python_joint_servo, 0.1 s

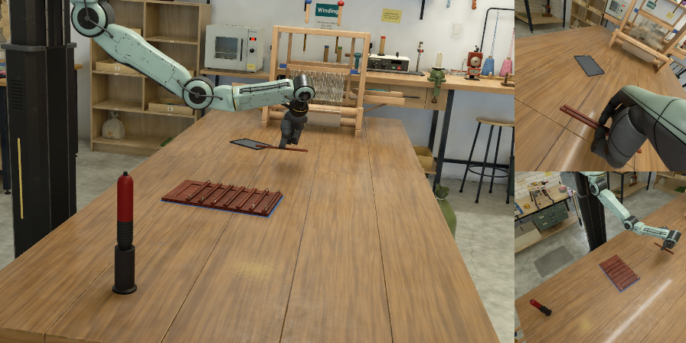R joints -15 53 50 32 -106 -71, 667 264 59, -16 -15 -97, -16 98 -13, 0, tips 23 43 128, 25 70 130, 8 54 76, -14 51 67. Torso joints 516. Base. Camera 1140 -1741 566, -26 93 -28, 96 29 7
arm.servo_j([-0.268, 0.921, 0.876, 0.557, -1.858, -1.244])
arm.gripper.move(0.000)
arm.move_thumb(0.023, 0.043, 0.128)
arm.move_index(0.025, 0.070, 0.130)
arm.move_middle(0.008, 0.054, 0.076)
arm.move_ring(-0.014, 0.051, 0.067)
torso.move(0.516)
base.move(0.000, 0.000, 0.000)

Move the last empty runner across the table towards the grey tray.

arm.servo_j([-0.320, 0.924, 0.848, 0.599, -1.873, -1.339])
arm.move_thumb(0.023, 0.049, 0.125)
arm.move_index(0.026, 0.064, 0.128)
